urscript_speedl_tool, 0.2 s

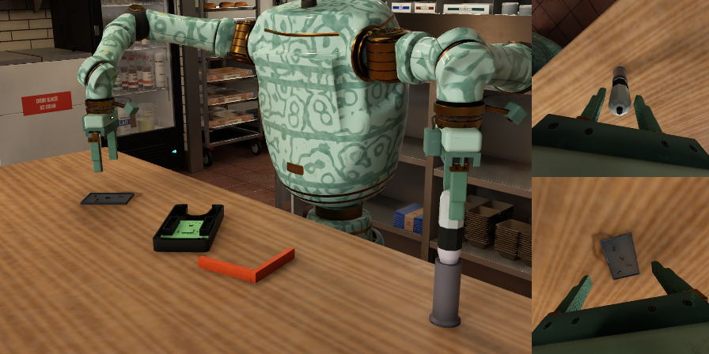R -399 405 1545, 1 100 0, -9 0 -100, 105. L 269 316 910, 1 100 0, -12 0 -99, 50. Base. Camera 1266, -1 28 96, 100 2 0

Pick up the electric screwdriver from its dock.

speedl(in_tool([0.000, 0.000, 0.000, 0.00, 0.00, 0.00]), a=5) # right
rq_move(12) # right
speedl(in_tool([0.000, -0.002, 0.096, 0.00, 0.00, 0.00]), a=5) # left
rq_move(139) # left
set_base([0.000, 0.000, 0.00])
